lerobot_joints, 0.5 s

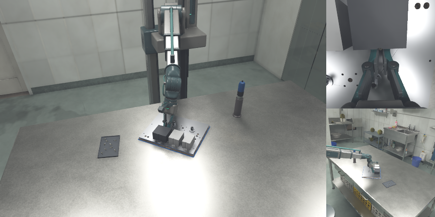R joints 16 76 107 106 -11 -59 30, 731 -230 37, 24 -24 -94, -66 -75 2, 6. Torso joints 690. Base. Camera 1682 -464 831, -80 19 -57, 25 97 -4
{"j1.pos": 15.7, "j2.pos": 75.6, "j3.pos": 106.8, "j4.pos": 105.7, "j5.pos": -10.9, "j6.pos": -59.1, "j7.pos": 29.7, "grip.pos": 7, "t1.pos": 690.0, "forward.pos": 0.0, "left.pos": 0.0, "turn_left.pos": 0.0}

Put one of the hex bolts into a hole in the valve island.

{"j1.pos": 15.7, "j2.pos": 75.2, "j3.pos": 107.5, "j4.pos": 106.4, "j5.pos": -10.9, "j6.pos": -58.7, "j7.pos": 29.8, "grip.pos": 13, "t1.pos": 689.9, "forward.pos": 0.0, "left.pos": 0.0, "turn_left.pos": 0.0}
